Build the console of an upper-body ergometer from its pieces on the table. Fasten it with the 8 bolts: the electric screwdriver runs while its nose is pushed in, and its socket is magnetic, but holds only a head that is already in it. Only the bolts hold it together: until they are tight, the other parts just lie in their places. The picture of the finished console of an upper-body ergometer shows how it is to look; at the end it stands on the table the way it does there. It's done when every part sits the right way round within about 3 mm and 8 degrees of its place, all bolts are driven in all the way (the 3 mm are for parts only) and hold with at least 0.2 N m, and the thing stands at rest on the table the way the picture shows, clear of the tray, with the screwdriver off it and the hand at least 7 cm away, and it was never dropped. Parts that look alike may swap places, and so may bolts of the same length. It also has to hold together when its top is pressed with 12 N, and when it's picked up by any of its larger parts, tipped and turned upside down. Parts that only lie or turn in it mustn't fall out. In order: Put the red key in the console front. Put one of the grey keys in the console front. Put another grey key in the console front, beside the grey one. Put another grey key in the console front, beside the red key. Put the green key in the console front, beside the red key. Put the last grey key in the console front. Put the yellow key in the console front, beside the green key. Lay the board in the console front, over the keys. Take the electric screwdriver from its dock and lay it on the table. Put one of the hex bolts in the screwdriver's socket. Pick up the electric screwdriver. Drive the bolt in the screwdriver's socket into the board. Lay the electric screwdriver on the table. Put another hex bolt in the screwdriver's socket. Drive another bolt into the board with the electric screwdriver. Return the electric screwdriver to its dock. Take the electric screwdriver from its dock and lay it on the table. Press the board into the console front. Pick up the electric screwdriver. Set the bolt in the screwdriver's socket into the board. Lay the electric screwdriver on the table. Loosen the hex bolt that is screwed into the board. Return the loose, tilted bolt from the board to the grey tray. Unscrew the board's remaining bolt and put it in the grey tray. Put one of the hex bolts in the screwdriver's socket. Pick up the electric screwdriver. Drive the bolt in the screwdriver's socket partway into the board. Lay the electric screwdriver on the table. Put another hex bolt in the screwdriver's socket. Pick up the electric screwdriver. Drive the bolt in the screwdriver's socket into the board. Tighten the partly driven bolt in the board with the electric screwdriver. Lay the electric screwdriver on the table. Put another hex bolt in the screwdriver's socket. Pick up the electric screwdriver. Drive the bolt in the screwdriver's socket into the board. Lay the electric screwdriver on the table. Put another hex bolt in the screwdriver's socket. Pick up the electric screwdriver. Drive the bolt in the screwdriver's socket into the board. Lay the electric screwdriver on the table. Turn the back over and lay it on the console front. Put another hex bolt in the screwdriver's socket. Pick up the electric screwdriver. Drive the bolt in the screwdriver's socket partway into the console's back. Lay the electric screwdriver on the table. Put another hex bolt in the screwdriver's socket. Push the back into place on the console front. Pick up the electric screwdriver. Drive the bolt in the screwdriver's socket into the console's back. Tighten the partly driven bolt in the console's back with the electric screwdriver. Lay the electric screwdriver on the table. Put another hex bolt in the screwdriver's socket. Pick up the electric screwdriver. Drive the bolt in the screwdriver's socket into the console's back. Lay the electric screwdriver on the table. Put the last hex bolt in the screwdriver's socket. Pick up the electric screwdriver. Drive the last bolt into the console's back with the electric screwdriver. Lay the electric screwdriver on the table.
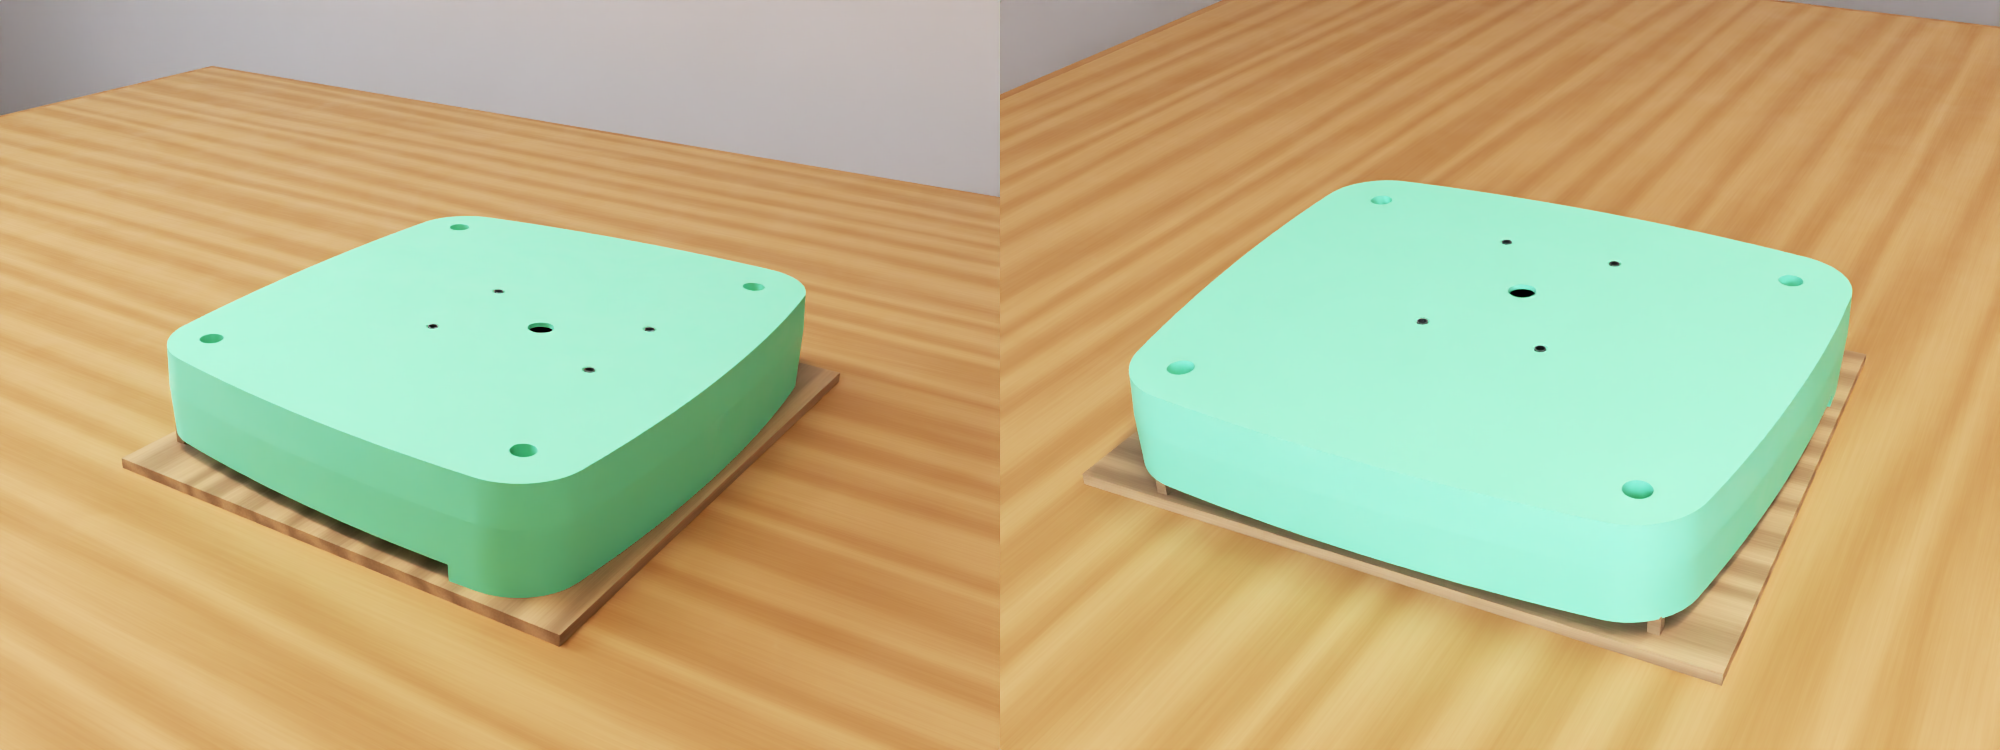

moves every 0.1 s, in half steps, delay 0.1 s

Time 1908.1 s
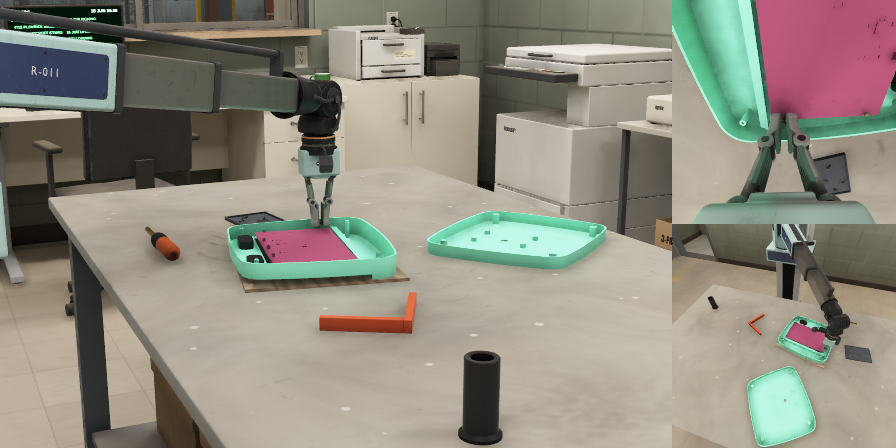C513 R491608702499600499402499478006e475545684

R501494502
hold
hold
hold
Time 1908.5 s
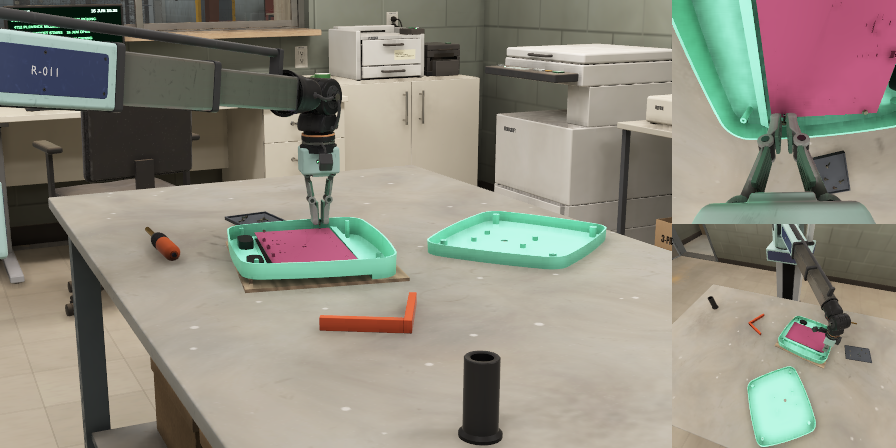C513 R491607702499600499402499478006e475544684

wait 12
R500496500
R500480500
R499464503
R495456508
R485460521
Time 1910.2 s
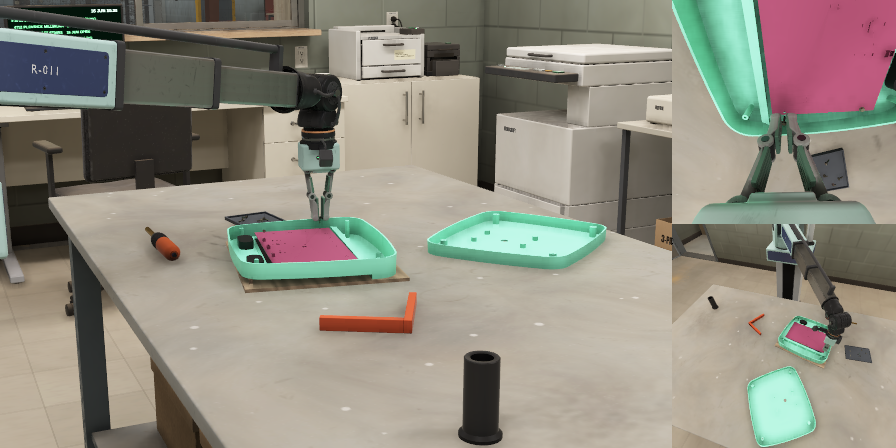C513 R491604702499600499402499478006e475542684

R468480549
R451498577
R438512599
R433518610
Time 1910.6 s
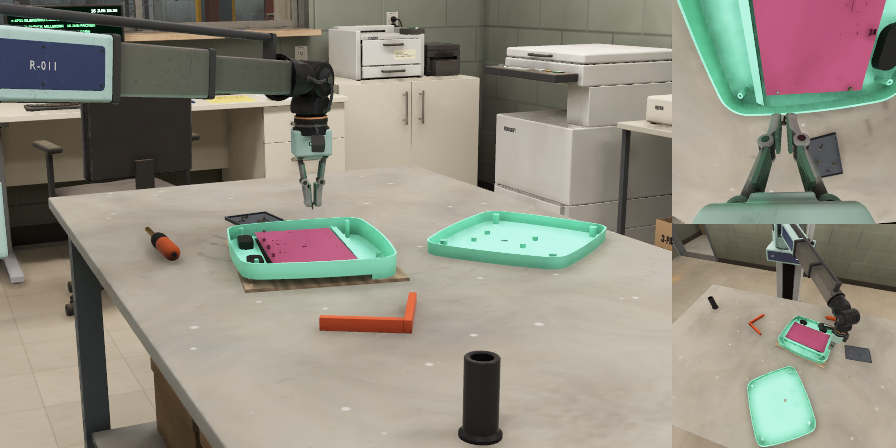C513 R487599707499600499402499478006e471538690

R432522612
R433524614
R435526613
R435526613
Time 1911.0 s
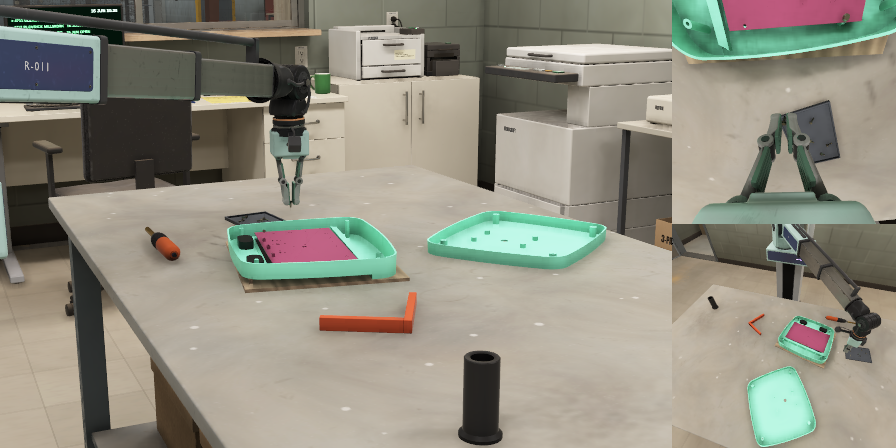C513 R475603728499600498402499478006e461541709

R436526611
R439522601
R452518581
R465512559
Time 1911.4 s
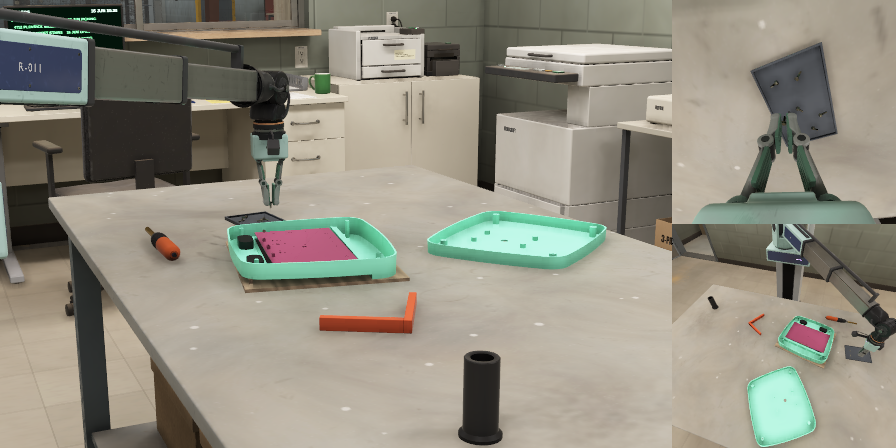C513 R463607747499600498402499478006e452545727

R483508533
hold
hold
hold
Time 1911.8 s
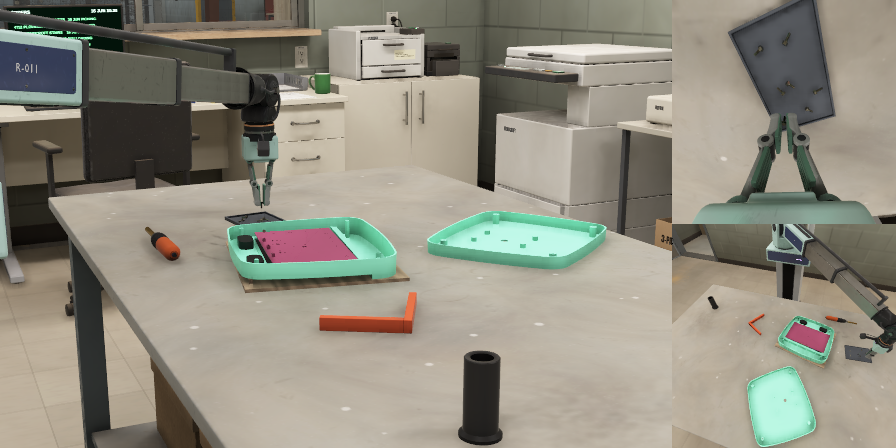C513 R459609755499600498402499478006e448547734

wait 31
R499504498
R499512496
R498518494
R497520493
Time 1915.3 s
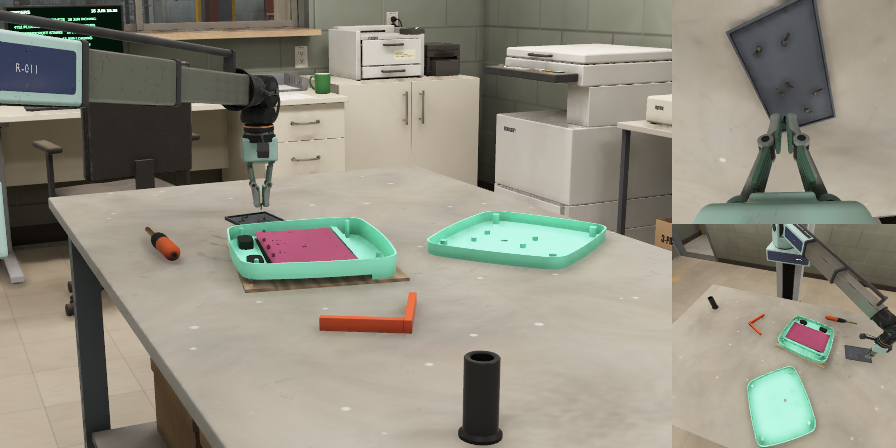C513 R459610755499600498402499478006e448547734

R497518493
R498514494
R499512498
hold
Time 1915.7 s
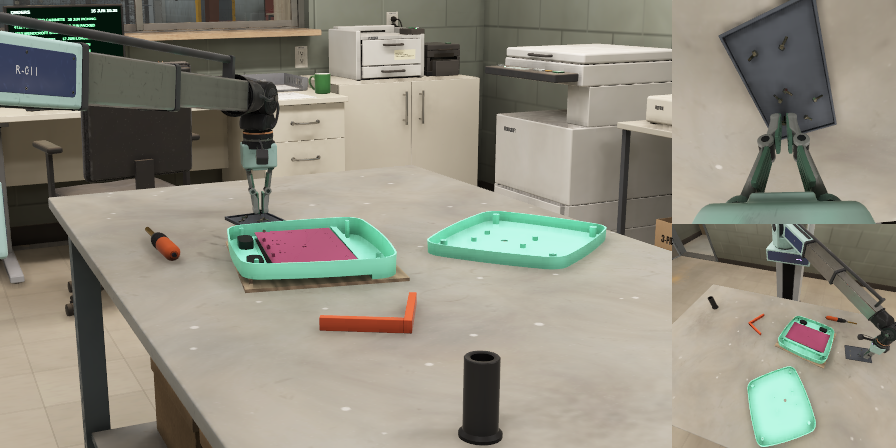C513 R458613754499600498402499478006e448550733

R499506503
R499504503
R500504504
R498504505
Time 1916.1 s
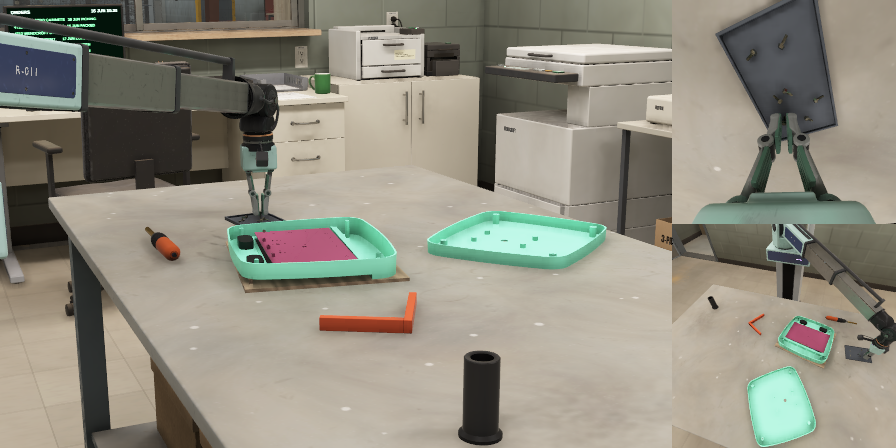C513 R458614754499600498402499478006e448551733

R498504507
R498506507
R498508507
R498508507
